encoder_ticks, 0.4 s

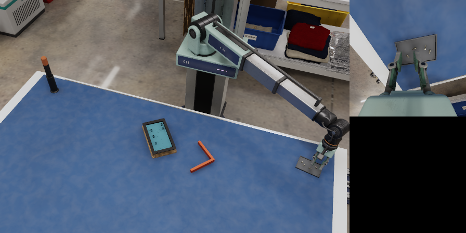R joints -59 86 188 188 -10 -84 -101, 518 698 50, 16 -6 -99, -34 -94 0, 28. Torso joints 605. Base. Camera 1594 343 1390, -63 -21 -75, -33 95 1
1379,3025,188,188,1938,1097,904,28,605,0,0,2048

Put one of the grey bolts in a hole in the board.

1380,3020,181,181,1947,1155,610,28,605,0,0,2048
